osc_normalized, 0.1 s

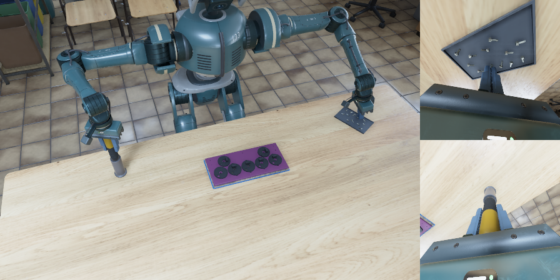R 310 -468 160, 1 0 -100, -42 -91 0, 30. L 340 613 17, 6 29 -96, -98 19 0, 2. Base. Camera 1074 -352 1031, -61 20 -77, 31 95 1

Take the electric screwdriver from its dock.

[0.000, 0.000, 0.007, 0.000, 0.000, 0.000, 1.00, 0.000, 0.000, 0.006, 0.000, 0.000, 0.000, 1.00, 0.000, 0.000, 0.000]
